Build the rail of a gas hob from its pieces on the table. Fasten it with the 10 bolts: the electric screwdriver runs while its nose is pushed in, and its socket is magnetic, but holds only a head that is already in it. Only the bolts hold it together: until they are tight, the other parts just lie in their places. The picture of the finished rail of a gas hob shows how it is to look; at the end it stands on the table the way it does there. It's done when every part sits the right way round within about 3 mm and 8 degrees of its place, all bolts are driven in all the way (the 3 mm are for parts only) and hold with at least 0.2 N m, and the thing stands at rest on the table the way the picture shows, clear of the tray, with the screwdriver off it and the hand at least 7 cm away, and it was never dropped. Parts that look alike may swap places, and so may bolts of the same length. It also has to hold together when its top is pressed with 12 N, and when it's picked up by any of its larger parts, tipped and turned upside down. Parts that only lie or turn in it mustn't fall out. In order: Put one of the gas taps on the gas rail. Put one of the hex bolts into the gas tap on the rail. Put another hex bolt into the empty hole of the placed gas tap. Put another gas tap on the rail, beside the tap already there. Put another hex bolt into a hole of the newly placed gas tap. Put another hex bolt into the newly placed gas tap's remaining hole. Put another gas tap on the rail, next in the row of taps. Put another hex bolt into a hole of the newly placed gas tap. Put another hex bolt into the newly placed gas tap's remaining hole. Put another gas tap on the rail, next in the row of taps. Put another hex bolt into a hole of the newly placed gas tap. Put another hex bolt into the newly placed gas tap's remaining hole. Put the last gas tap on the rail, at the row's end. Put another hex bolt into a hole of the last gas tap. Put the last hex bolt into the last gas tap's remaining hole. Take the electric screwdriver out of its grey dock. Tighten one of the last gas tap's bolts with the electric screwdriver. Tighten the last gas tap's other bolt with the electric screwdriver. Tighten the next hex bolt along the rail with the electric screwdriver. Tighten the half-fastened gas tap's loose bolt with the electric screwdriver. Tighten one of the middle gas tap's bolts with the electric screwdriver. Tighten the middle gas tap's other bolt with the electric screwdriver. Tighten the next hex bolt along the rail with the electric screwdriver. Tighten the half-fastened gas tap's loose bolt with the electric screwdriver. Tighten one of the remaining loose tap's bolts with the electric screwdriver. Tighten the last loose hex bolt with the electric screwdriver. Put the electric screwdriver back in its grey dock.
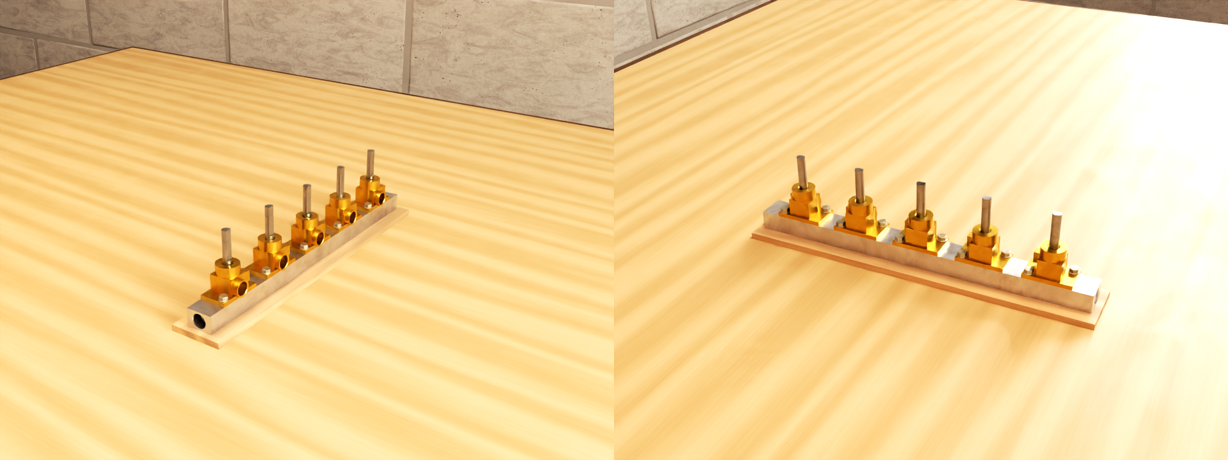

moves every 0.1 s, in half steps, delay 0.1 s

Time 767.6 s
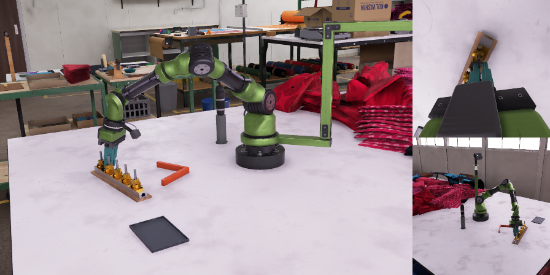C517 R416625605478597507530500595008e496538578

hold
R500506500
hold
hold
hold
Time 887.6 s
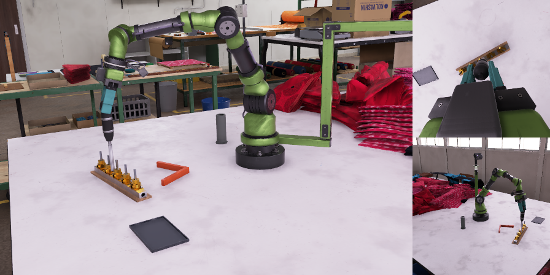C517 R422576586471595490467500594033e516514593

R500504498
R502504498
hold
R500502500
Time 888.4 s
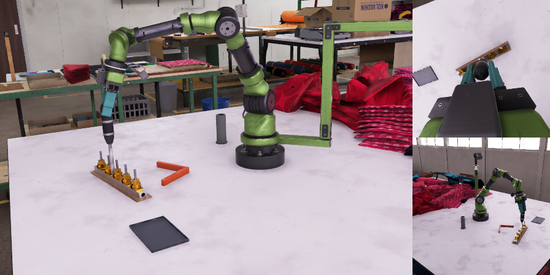C517 R422577586471595489467501594033e516514593

R500512500
R500514500
R498514500
R500512498
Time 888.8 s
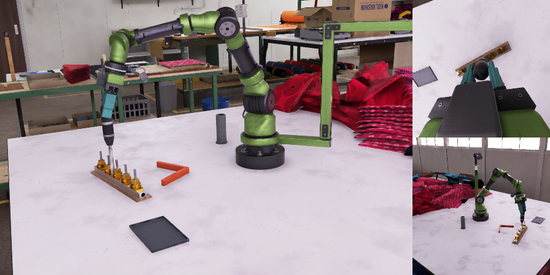C517 R422579586471595489467501594033e516514593

hold
hold
R500510500
hold
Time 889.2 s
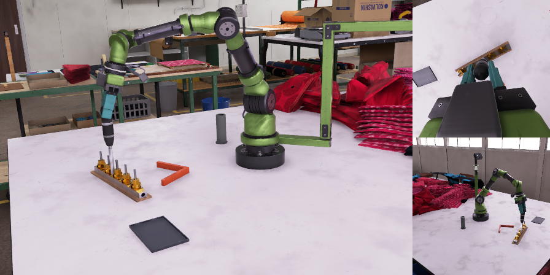C517 R422579586471595489467500594033e516515592

hold
R500510500
hold
R500512500
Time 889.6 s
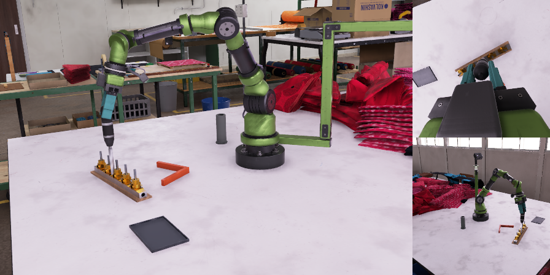C517 R422579586471595489467501594033e516515592

hold
hold
hold
R500512500
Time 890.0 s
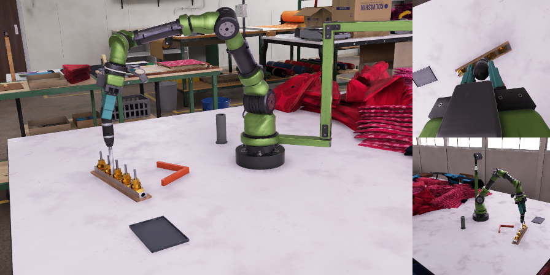C517 R422580586471595489467501594033e516515592

hold
hold
hold
R500512500
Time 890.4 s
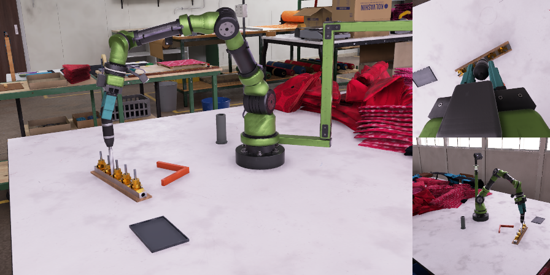C517 R422580586471595489467501594033e515515592

hold
R500512498
R502514498
hold
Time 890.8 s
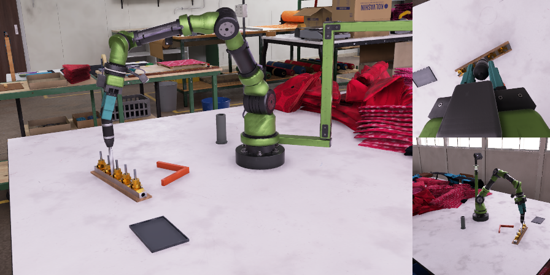C517 R422580586471595489467500594033e516515592

hold
R500514500
hold
hold
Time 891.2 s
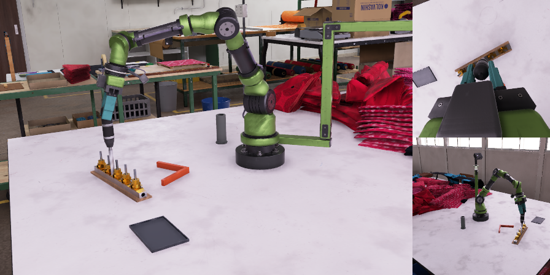C517 R422580586471595489467501594033e516515592

hold
hold
hold
hold
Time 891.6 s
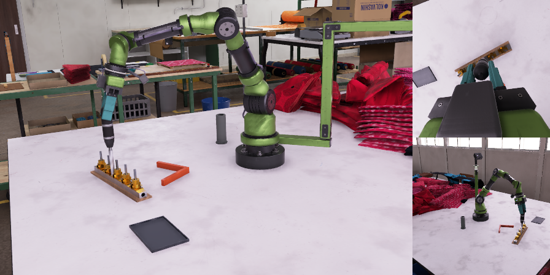C517 R422580586471595489466501594033e516515592

hold
hold
hold
hold
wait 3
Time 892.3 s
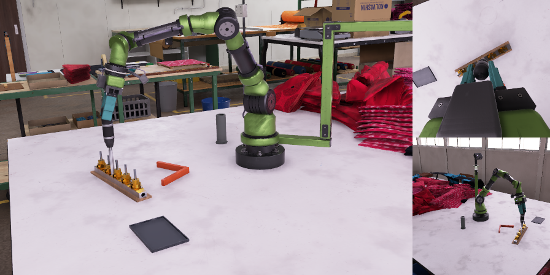C517 R422580586471595489467501594033e516515592

hold
R502506500
R502498500
R502494500
R500494500
R500494500
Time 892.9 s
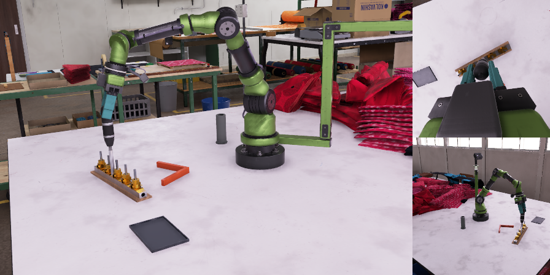C517 R422579586471595489467500594033e516514593

R500492500
R500490500
R500488502
hold
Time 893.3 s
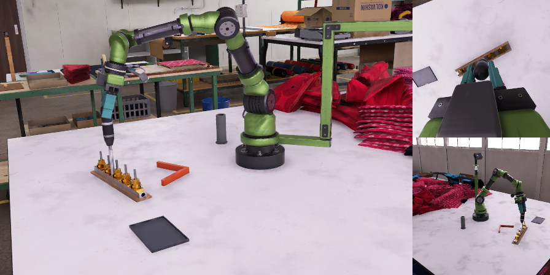C517 R422578586471595490467500594033e516514593

hold
hold
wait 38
R500490500
R498480500
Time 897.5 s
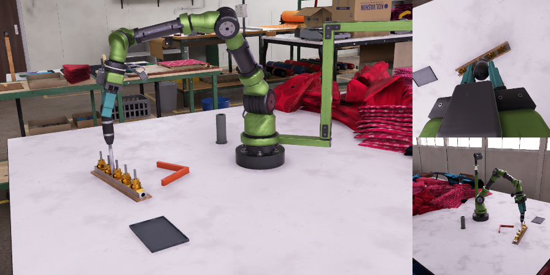C517 R422578586471595490467500594033e516514593

R497472494
R494468481
R505476468
R522488462
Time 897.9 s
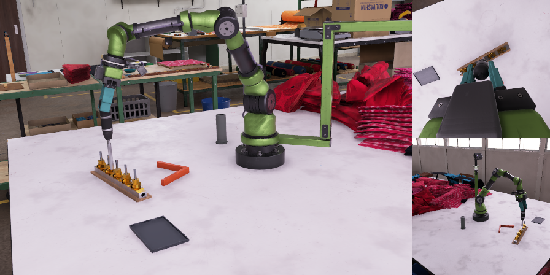C517 R421572583471595490467500595033e516515592

R537496473
R543498494
R537500510
R525502514
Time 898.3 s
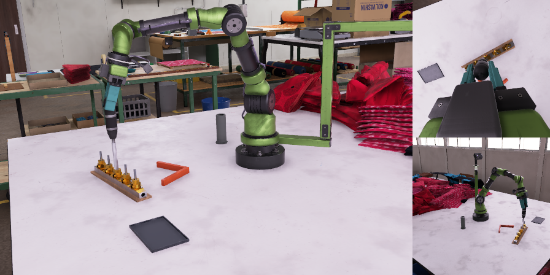C517 R429572579471595490467500594033e523511595

R511500513
hold
hold
hold
